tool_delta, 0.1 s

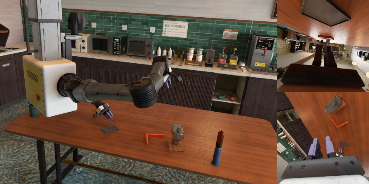R 188 397 1311, 31 82 48, -45 57 -69, 20. L -166 762 1597, 70 56 -44, 53 0 85, 11. Base. Camera 867, 2 33 94, 100 -6 0

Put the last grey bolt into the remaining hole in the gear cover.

R500500500 L500500500500500500497 B505503485
